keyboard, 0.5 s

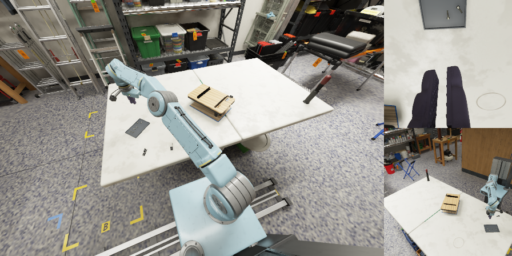R -362 507 608, 0 100 0, -95 0 31, 10. Base. Camera 704, 0 78 62, 100 0 0

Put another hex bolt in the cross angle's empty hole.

> a5 f48 s2
